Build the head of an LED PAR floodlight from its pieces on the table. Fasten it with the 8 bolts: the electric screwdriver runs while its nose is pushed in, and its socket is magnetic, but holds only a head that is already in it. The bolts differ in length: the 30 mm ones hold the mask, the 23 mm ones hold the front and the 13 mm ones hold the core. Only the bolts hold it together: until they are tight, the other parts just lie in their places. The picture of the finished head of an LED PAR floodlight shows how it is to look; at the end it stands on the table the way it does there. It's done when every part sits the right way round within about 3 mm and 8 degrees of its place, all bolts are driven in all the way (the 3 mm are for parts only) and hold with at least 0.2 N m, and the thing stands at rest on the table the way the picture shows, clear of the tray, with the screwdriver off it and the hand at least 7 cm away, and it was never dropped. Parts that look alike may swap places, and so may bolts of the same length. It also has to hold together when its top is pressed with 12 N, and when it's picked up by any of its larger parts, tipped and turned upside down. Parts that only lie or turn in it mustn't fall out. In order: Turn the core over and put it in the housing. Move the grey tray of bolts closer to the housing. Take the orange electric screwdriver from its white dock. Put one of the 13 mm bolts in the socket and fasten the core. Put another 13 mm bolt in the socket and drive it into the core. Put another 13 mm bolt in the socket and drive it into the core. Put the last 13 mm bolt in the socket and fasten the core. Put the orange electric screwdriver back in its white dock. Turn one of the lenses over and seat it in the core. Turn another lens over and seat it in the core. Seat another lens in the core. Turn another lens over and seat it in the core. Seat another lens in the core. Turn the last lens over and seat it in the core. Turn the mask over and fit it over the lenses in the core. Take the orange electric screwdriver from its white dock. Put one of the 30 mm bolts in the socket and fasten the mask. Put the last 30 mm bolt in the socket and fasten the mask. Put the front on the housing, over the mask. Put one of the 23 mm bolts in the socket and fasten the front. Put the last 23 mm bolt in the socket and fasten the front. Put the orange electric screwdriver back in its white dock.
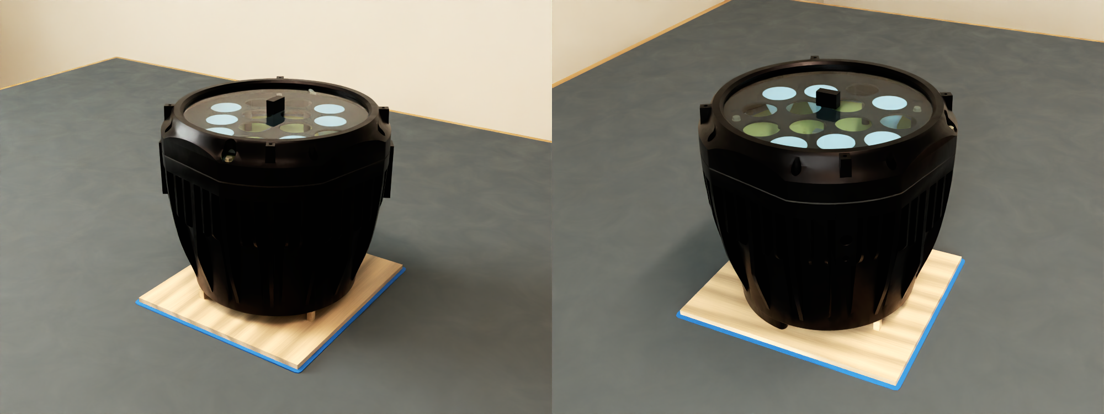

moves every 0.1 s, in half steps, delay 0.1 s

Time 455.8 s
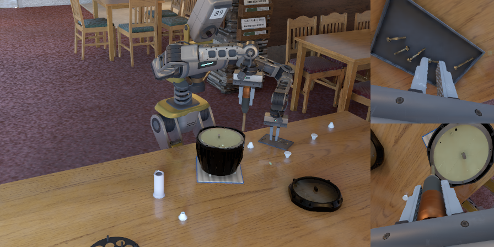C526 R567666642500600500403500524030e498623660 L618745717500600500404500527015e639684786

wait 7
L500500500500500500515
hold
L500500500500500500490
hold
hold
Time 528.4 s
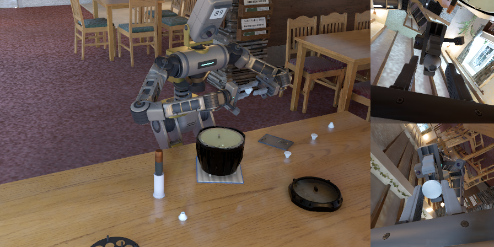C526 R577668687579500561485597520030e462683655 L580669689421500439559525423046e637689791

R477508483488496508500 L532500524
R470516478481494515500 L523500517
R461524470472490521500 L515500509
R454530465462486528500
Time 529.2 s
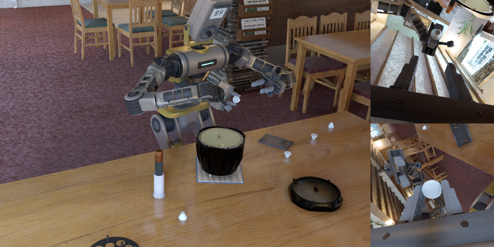C526 R562677675564546561458588479030e457670653 L586669694420500439559525423046e637689796

R439536456450482537500
R439534454450482537500 L500500502
R438532452451482535500e507466495
R438530450451482535500e505462497 Le502496500
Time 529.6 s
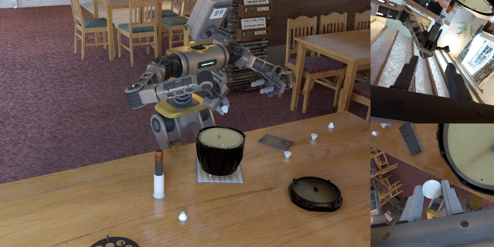C526 R548685666540580545443560444030e459663652 L586669694420500439559525423046e637689796

R442530452453484536500
R447530456455484532500
R454534461462486528500
R465534469472490521500
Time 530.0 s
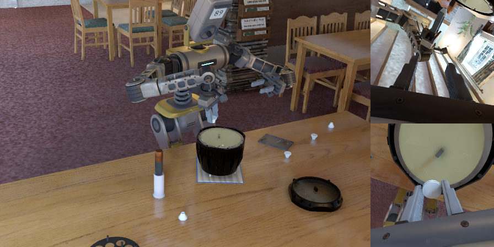C526 R534692654510599513441516421030e459657651 L586669694420500439559525423046e637688796

R477534481481494515500
R489530492488496508500
R497524495
R500518498
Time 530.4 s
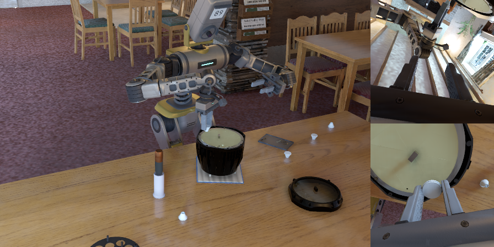C526 R530698650501600501443501418030e459658651 L586669694420500439559525423046e637688796

hold
R500504500
hold
hold
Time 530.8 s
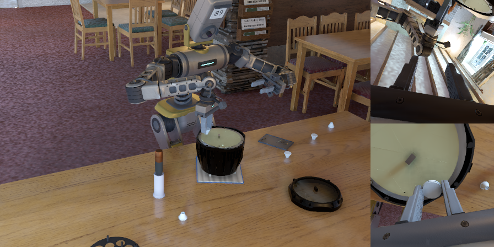C526 R530701650501600500444501417030e459659651 L586669694420500439559525423046e637688796

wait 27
R500506500
R500518498
R499522496
R498514498
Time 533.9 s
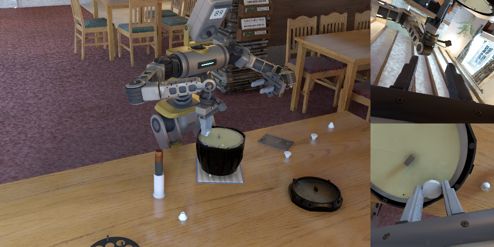C526 R530704650501600500444501417030e458660652 L586669694420500439559525423046e637688796

hold
hold
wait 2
R500502500500500500515
R500502500500500500508
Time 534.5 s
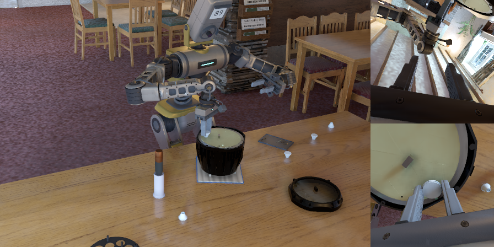C526 R530704650501600500443501417030e458660652 L586669694420500439559525423046e637688796

hold
hold
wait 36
R500496500 L506504501502498498500
R500490500 L513508507507496497500
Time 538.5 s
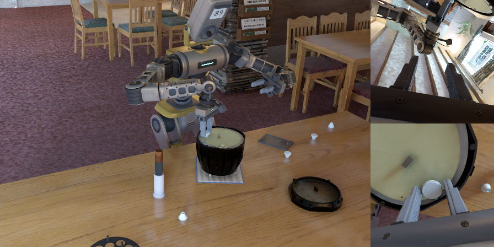C526 R530704650501600500443501417038e458660652 L586669694420500439559525423046e637688796

R500480500 L528516515511494496500
R500470502 L545526523517492495500
R502466500 L563538532524488492500
R502464500 L576546539529484489500
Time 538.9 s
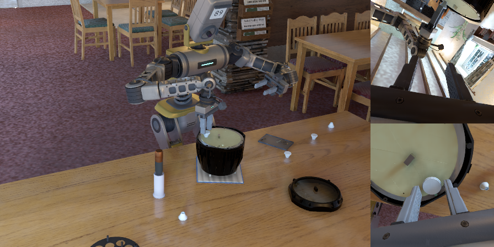C526 R530700650501600500444501417038e459659652 L592672697423507436563529428046e638684802

R500468500 L586550543533482488500
R500476500 L590554543535480486500
R500486500 L591552546535480486500
L591550548533482486500
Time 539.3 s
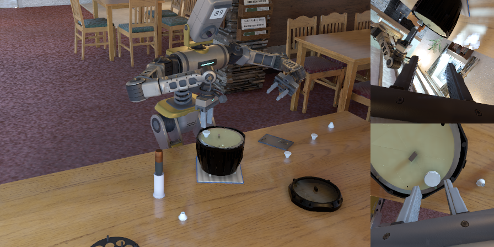C526 R530693650501600500443501418038e460657651 L610683706434530431574538445046e637675815

L591550548533482486500
L591552548535480486500
L593554548535480486500
L593554548535480486504
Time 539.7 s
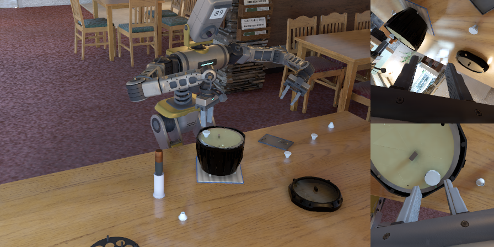C526 R530693650501600500443501417038e460656651 L630694716448553433585542467046e636668821

L590554550535480486500
L588550549535482486500
L588548551535482488500
L588548553535480488500
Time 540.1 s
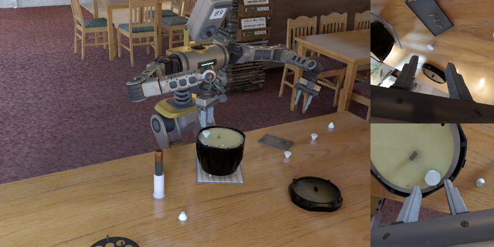C526 R530693650501600500443501417038e460656651 L652706728465576445592538493049e636667821

L590548553535480486500
L588548553535482486500
L590548551535482486500
L592548552535480486500e513506464
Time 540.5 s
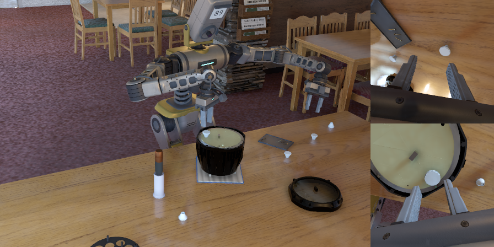C526 R530693650501600500443501417038e460656651 L669715739478589460595529513050e637669818

L592546552533480486500
L592546552534482484500
L583548546533484486500
L572546540529486489500
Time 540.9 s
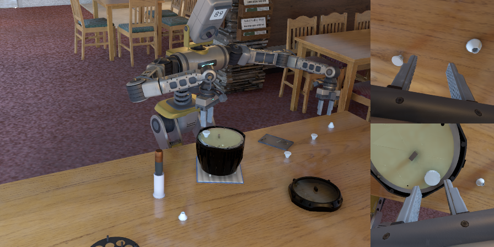C526 R530693650501600500443500418038e460657651 L691727751493599485593512534050e641672805

L555540531522488490500
L540534524516492493500
R500500500 L526524515509496496500
L513516507
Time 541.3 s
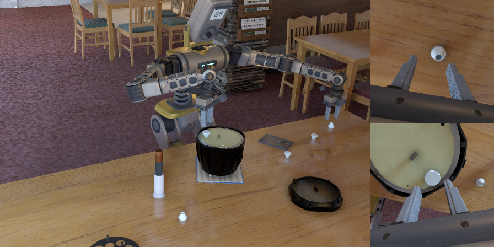C526 R530693650501600500444500417038e460657651 L701734758498600498590502543050e642674797

L504510501500500498500
L500504498500500498500
L500500498
hold
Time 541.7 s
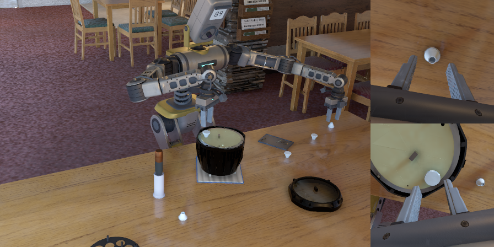C526 R530693650501600500444501417038e460657651 L703737758499600500590501543050e642674795

hold
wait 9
L500504500
L500512502500500500494
L498522502
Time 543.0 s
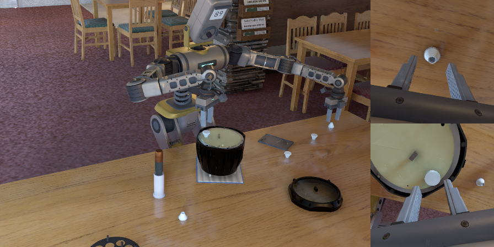C526 R530693650501600500444501417038e460657651 L703738758500600500590500543044e642675795

L497530504
L497532504
L498530500
L498524498
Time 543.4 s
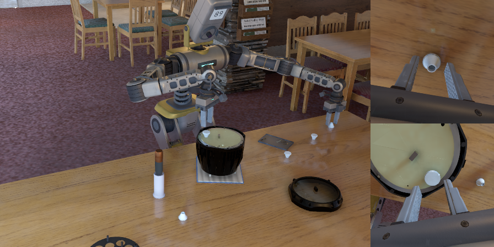C526 R530693650501600500444501417038e460657651 L702744759500600500590500543044e641677795

L500516498
L500508500
hold
hold
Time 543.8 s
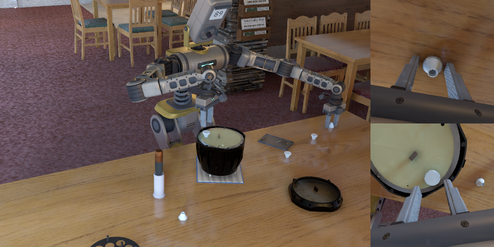C526 R530693650501600500444501417038e460657651 L702746759500600500590500543044e641678794

hold
hold
L500502500500500500491
hold
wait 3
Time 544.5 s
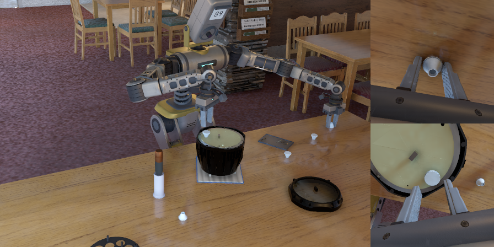C526 R530693650501600500443501418038e460657651 L702746759500600500590500543034e641678794

L498502500500500500497
hold
hold
L500502500500500500490
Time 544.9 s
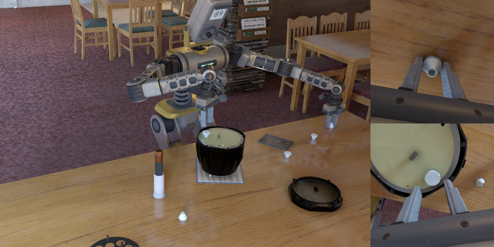C526 R530693650501600500444501417038e460657651 L702746759500600500590500543032e641678794

L500502500500500500490
L500502500500500500490
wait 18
R504498503502500498500 L500498500
R507496505507502495500 L500492500
R514494511512502488500 L500480500
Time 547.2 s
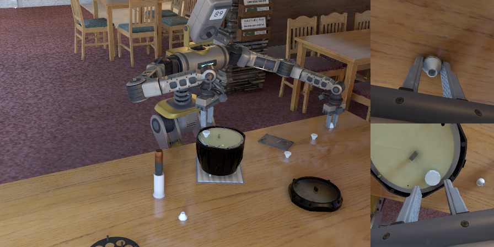C526 R530693650501600501443501418038e460657651 L702746759500600500590500543031e641678794

R519492518520504481500 L496468497
R527486528527506475500 L488456490496504501500
R536480533535508468504 L475448483489506504500
R544476537540508463500 L458446474483510505500
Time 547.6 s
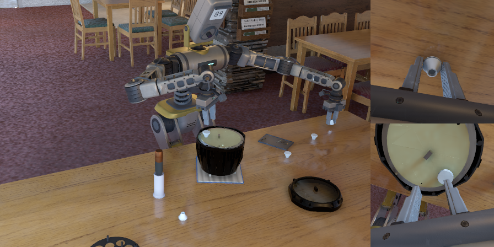C526 R534691654514598515442520421038e458659652 L701740758500600499591501542031e641676798

R546472537542510459500 L443450465478514506500e493478558
R548470536543510457500e473516511 L429454456474518507500
R548468536545510458500 L418454450468520508500e485482556
R546468537545510458500 L413454443466520508500
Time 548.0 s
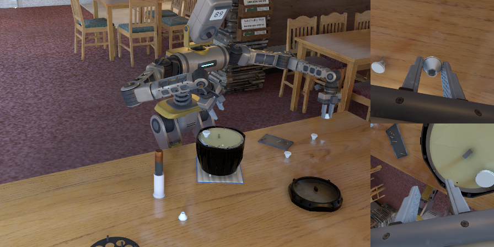C526 R544685662543581541449559437042e453663653 L689729751495599484594510532031e640671809

R544468537544510459503 L411456441466522510500
R544464535542508459500 L411454441466522510500
R543464532543510457500 L411456441466522510500
R541466530542510461500 L409456440466522510500
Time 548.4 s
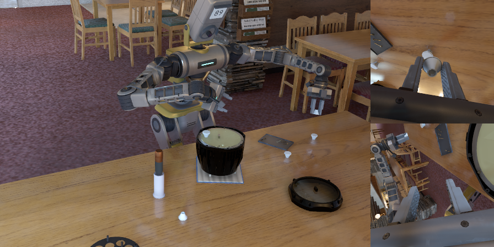C526 R555676670569542559472591468045e449671656 L668717737484590459597522510031e637668820

R539470530537508464500 L408454438466522510500
R537474529530506471500 L407454442466522508500
R536478527524504478500e521550506 L408454446466522508500
R534484527515504485500 L408452448466522510500
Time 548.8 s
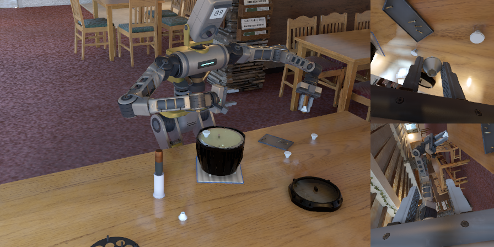C526 R563671676578511561492599492045e451678657 L651709726473578444596527491031e636667822

R532492524510502492500e530542504 L408450446466522510500
R527496521 L408450446464522509500
R521500516e524522500 L410452447466522508500e505512485
R516500513 L410454449466522508500
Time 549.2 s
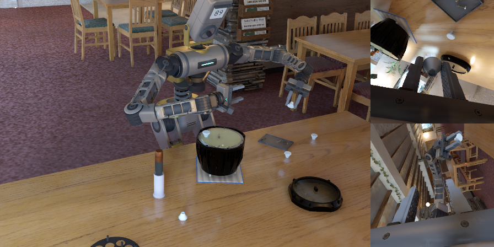C526 R570668681579500561500600500045e458687658 L628697713456557431590528466031e636669821

R511502508 L410452449466522508500
R507500503 L410452450466522510500
L410450450466522510500
L412450451466520508500
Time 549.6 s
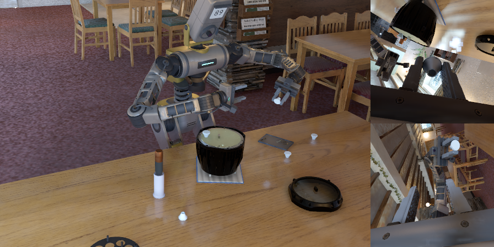C526 R572668683579500561500600500045e460688658 L611688704443539428582523448031e637674815

L412452451468520508500
L411454453468522508500
L415456456468520508500
L424460461470518507500
